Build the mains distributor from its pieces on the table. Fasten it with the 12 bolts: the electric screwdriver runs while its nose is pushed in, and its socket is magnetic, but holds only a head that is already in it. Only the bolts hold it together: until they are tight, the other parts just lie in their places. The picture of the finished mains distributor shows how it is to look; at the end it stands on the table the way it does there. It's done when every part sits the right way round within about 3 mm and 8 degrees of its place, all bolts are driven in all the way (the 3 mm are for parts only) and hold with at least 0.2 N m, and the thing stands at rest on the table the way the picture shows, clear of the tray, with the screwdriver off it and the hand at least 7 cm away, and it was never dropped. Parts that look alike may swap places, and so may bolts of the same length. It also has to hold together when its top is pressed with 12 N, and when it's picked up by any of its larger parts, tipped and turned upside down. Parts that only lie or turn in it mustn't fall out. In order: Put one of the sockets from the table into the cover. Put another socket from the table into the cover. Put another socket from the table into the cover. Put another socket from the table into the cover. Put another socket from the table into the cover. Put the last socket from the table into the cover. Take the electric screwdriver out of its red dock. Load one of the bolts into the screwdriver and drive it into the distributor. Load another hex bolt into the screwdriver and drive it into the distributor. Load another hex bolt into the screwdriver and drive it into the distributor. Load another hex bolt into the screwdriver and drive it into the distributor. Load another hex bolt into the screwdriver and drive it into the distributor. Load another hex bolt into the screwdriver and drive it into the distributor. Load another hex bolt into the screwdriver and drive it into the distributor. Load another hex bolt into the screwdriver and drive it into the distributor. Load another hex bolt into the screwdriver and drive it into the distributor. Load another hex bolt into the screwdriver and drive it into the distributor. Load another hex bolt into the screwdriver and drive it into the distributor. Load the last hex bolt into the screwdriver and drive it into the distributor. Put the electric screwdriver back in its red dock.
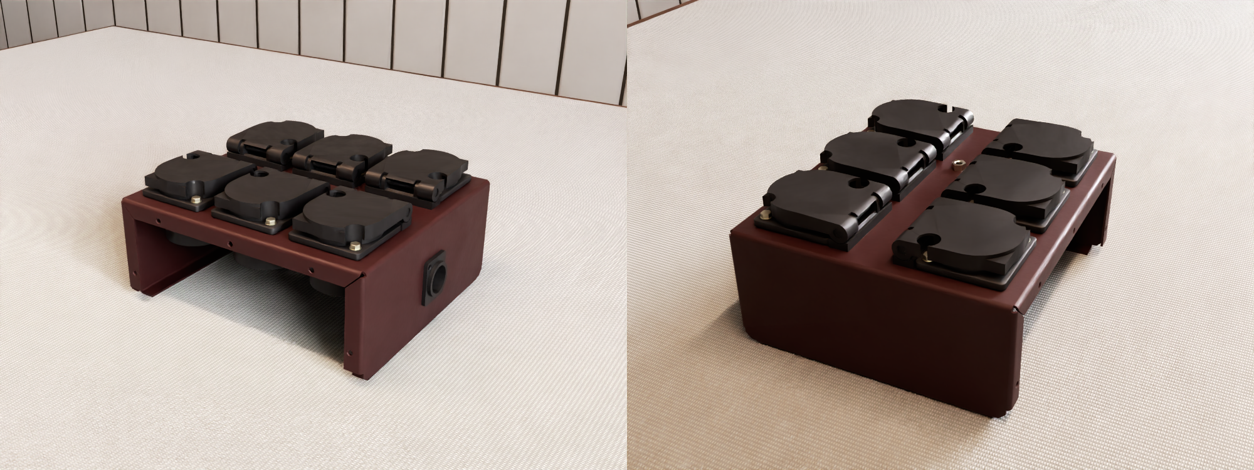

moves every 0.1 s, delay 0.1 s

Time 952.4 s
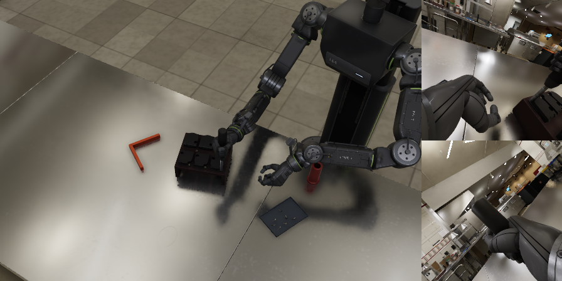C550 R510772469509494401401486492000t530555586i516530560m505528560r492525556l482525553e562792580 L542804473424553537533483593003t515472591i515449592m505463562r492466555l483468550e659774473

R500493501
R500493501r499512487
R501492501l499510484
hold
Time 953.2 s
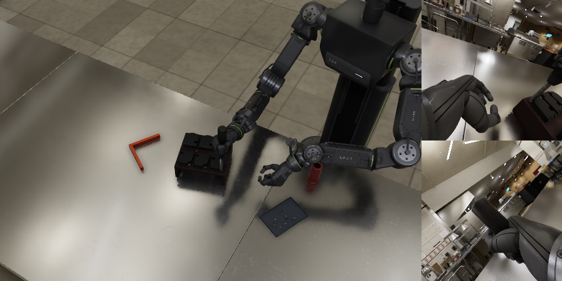C550 R510769469509493401401487492000t530555586i516530560m505528560r493525556l482525553e561791580 L542804473424553537533483593003t515472591i515449592m505463562r492466555l483468550e659774473

hold
Rm500509489
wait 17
Rl498510484
hold
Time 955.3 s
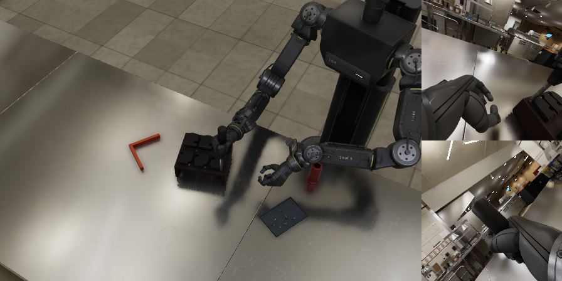C550 R510770469509493401401486492000t530555586i516530560m505528560r493525556l482524553e562792580 L542804473424553537533483593003t515472591i515449592m505463562r492466555l483468550e659774473

hold
Ri502507486l499510484
hold
hold
hold
hold
Rt499506496
hold
Rl500510484
hold
hold
hold
hold
Rl499510484
hold
Ri501508486
hold
hold
hold
Rt498506497
hold
hold
hold
hold
hold
hold
Rt497506496
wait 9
Rt498505497
hold
hold
Rr499512488
R501497501 L501500500499500499500
R500494501e494496500 L504501498498501497500
R500491501 L506503494495503494500i500501500
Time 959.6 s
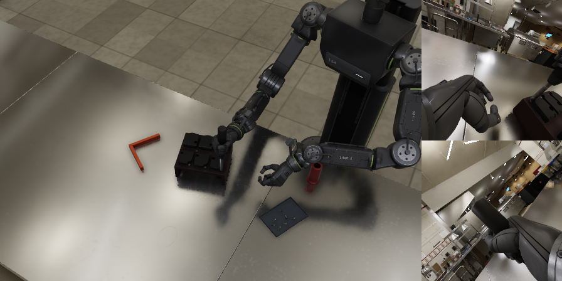C550 R510769469509493401401487492000t530555586i516530560m505528560r493525557l482525553e561792580 L542804473424553537533483593003t515472591i515449592m505463562r492466555l483468550e659774473

R501490501 L510506490492505491500
R501488501 L512509486490507487500
R501482501e487491502 L514511483488508485500t500499500
R501479501500500498500r498512487 L515511483487509483500
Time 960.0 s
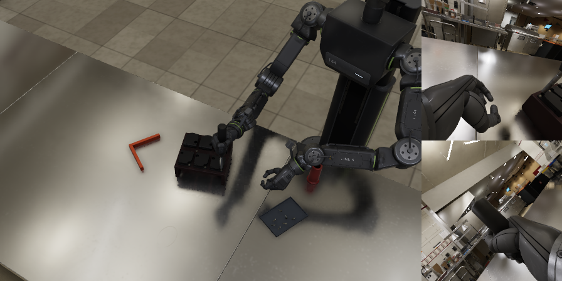C550 R510766469509493401401487492000t530555586i516530560m505528560r493525557l482525553e560791580 L545807469433565536537488592002t515472591i515450592m505463562r492466555l483468550e659770471

R501484500499500492500 L516512483486509482500
R502493499498500485500t499505497 L516512483486510482500
R502503498497500480500 L516512483486510482500
R503509497496500477500e503500495 L517512482486509482500e493482494
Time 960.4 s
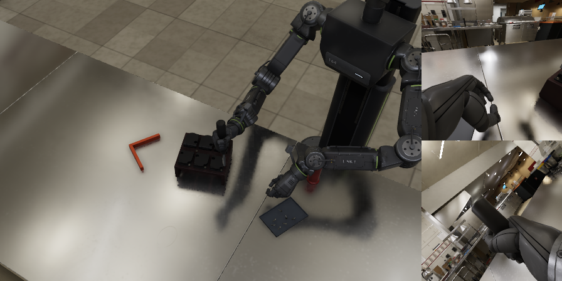C550 R510762469508490401400497493000t530555586i516530560m505528560r492525557l482525553e556788581 L551812463451581531545494589002t515471591i515450592m505463562r492466555l483468550e659764468

R504512497496500476500 L518512483486509482500
R504513497496500476500r499512487 L518512482485509482500
R504512497497500476500 L517512483486509482500
R503512496497500476500 L516513483486509483500
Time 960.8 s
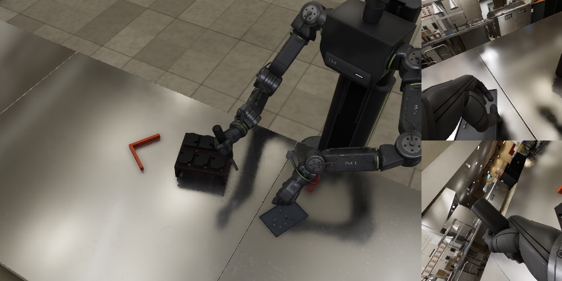C550 R511766468504483402403524492000t530555586i516530560m505528560r492525557l482525553e558789579 L557817456472594520554498584001t515471591i515450592m505463562r492466555l483468550e657758466

R504512496497500475500 L515514484487509484500
R504512497496500476500t498505497 L512516487489508486500
R503512498497500477500e505499494 L509517491492505490500
R503510498497500480500 L505517495
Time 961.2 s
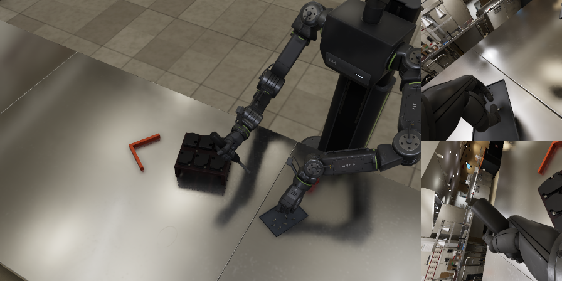C550 R512771466499478402414550490000t530555586i516530560m505528560r493525557l482525553e561790577 L562822451490599509562499579001t515471591i515450592m505463562r492466555l483468550e655756466

R502507498498500484500 L503511499
R502504499499500489500
hold
hold
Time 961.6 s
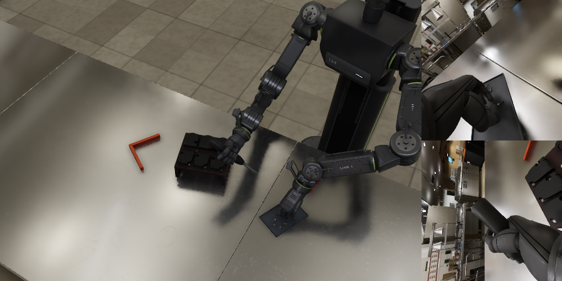C550 R512773465494476403424564488000t530555586i516530560m505528560r493525557l482525553e563790576 L563826450493600506562499578001t515471591i515450592m505463562r492466555l483468550e653758467

R501499501500500499500l498510485
hold
hold
Rr499512486l499510484
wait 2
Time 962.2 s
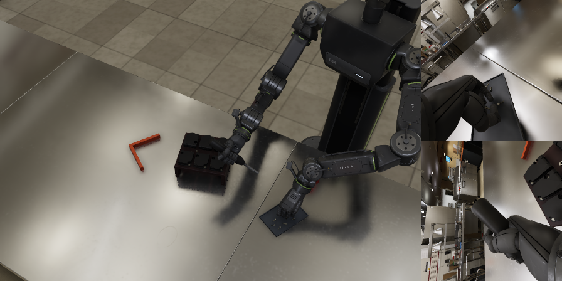C550 R512774465494476403425565488000t530555586i516530560m505528560r493525556l482525553e563790575 L563826450493600506562499578001t515471591i515450592m505463562r492466555l483468550e654758467

L500499501
Rl499510484
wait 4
Ri502507486
Rl500510484
hold
hold
Rr498512487 L499500503
L496502506500501500500
L494505507
Rl499510484 L494506506
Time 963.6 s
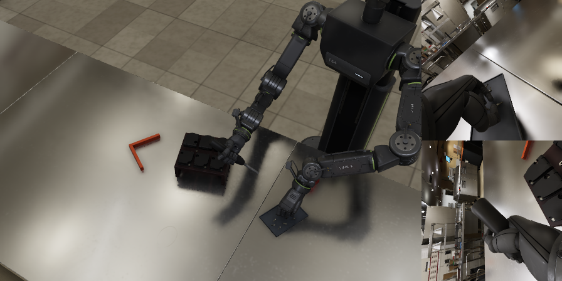C550 R512774465494476403425565488000t530555586i517530560m505528560r492525556l482525554e563790575 L563826450493600506563499578001t515471591i515450592m505463562r492466555l483468550e653758467

L496507505
L498507503
L500506502
hold
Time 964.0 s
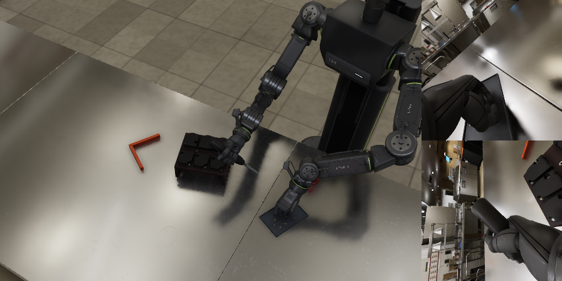C550 R512774465494476403425565488000t530555586i517530560m505528560r492525556l482525553e563790575 L561829452494600507563499578001t515471591i515450592m505463562r492466555l483468550e651760468

L501502501
L501502501i500501500
hold
hold
hold
Rr499512487
Rl499509484
Ri501507486
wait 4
Lt500501500
L501501502t500496500i501505500
hold
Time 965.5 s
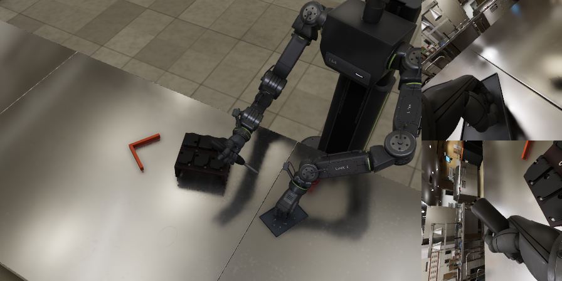C550 R512774465494475403425565488000t530555586i516530560m505528560r493525556l482525553e563790575 L561830451493600506563499578001t515470590i515450591m505463562r492466555l483468550e651760469

Rl499510483
Lt500497500i500504500
Lt500501500i499500500
Lt500499499i500502499m500500499r500500499l500500499
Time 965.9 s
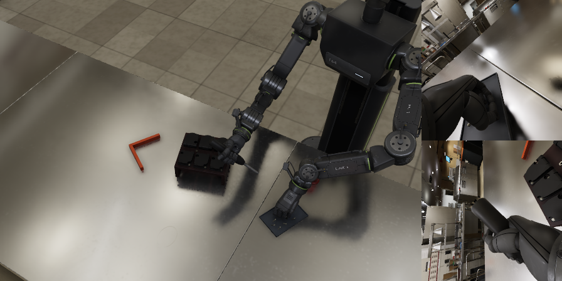C550 R512774465494476403425565488000t530555586i516530560m505528560r493525556l482525553e563790575 L561830452493600506563499578000t515467590i516455591m505463562r492466555l483468550e651760469

Rt497505496 Lt501498498i501503498m500500497r500500497l500500498
Lt501497499
Lm500500497l500500498
Lt500497499r499500498
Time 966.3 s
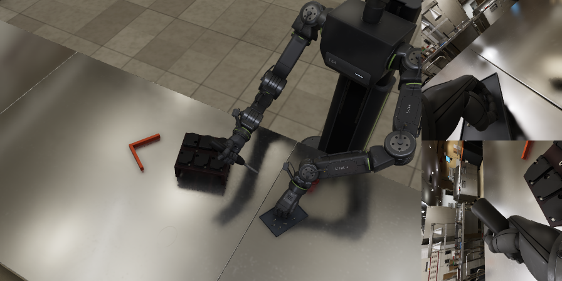C550 R512774465494476403425565488000t530555585i516530560m505528560r493525556l482525553e563790575 L561830452493600506563499578000t515467589i516456590m505463559r492466553l482467548e651760469

Rt498504498 Lm500500498l500499498
Lr500500498
Lm500500498r500499498
L502498501l500499498
L502496501t500498499r500499498
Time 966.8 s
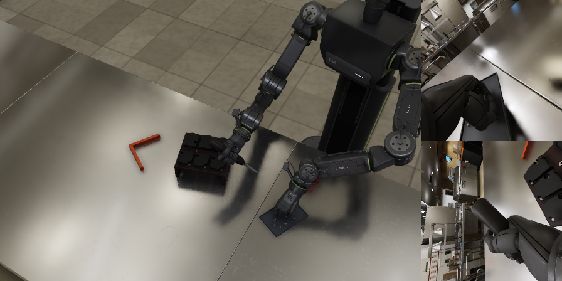C550 R512774465494476403425565488000t530555585i516530560m505528560r493525556l482525553e563790575 L561830452493600506563499578000t515467590i516456591m505463556r492465550l482466546e651760469

L502495501i500502499e499495498
Rt499504498 L500493501i500502499
L500493501r500500501l500500501
Rl500510484 L500495501t501499500
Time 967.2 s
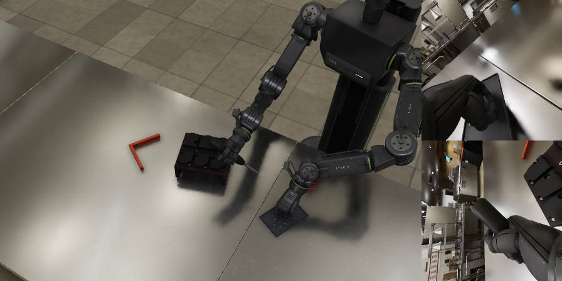C550 R512774465494476403425565488000t530555585i516530560m505528560r493525556l482525553e563790575 L561829452493600506563499578000t515467590i516456591m505463556r492465549l482466544e651759468

Li500501500m500500501
Li500502500
Rm499509488 Lt500498499
hold
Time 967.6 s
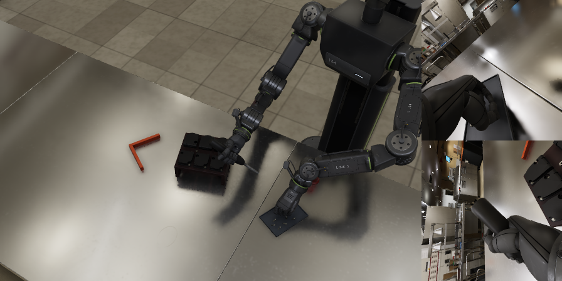C550 R512774465494476403425565488000t530555586i516530560m505528560r493525556l482525553e563790575 L561828452493600506563499578000t515467590i516456591m505463556r492465550l482466545e651758468

hold
Lr500501501
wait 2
Rt498505497 Lm500500501
Rm500509489
Rl499510484
hold
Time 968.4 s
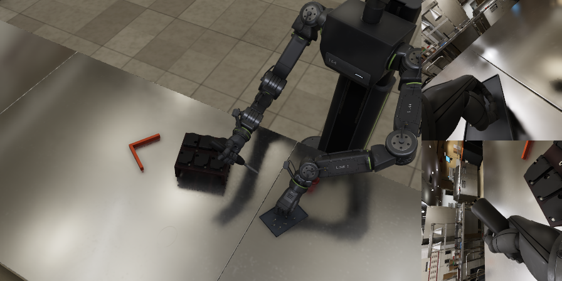C550 R512774465494476403425565488000t530555585i517530560m505528560r493525556l482525553e563790575 L561828452493600507563499578000t515467590i516456592m505463557r492466551l482466545e651758468

hold
hold
Rm501509488
hold
hold
hold
Ri502508487
Rm500509489
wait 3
Li501502498
Rm499509489
hold
Rt499505497 Li500502499
hold
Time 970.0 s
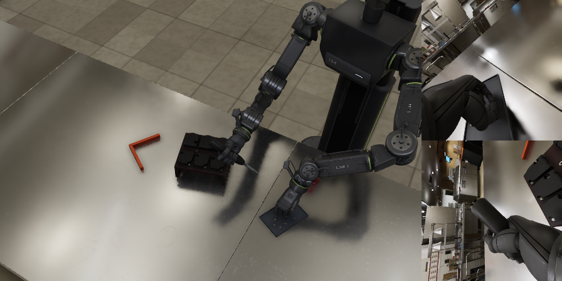C550 R512774465494476403425565488000t530555585i517530560m504528560r493525556l482525553e563790575 L561828452493600507563499578000t515467590i517456591m505463557r492466551l482466545e651758468

Ri501507486
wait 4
Rt498506497
Rm500509489
hold
hold
hold
L501498501499499500500
L502494501499496500500
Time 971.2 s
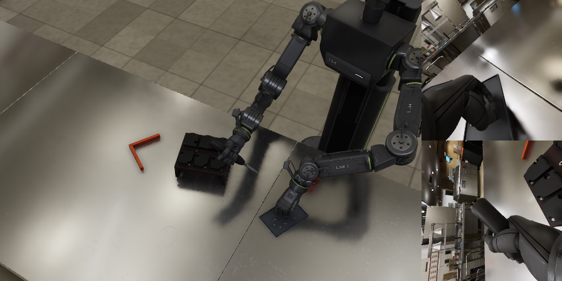C550 R512774465494476403425565488000t531555586i516530560m504528560r493525556l482525553e563790575 L561828452493600507563499578000t515467590i516456591m505463557r492466551l482466545e651758468

L504493501500492500500
Rm501509488 L506494501500486500500
L507497502500482500500t499498500
L508498503500478500500
